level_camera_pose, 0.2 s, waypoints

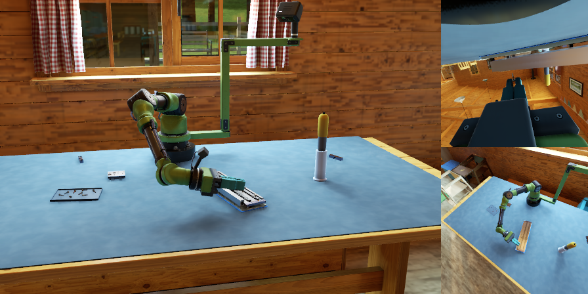R 59 502 1340, 97 19 15, -15 2 99, 6. Camera 570, 0 28 96, 100 0 0
R515626585597519515485502599006

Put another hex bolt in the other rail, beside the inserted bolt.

R518628584598517514486502599000
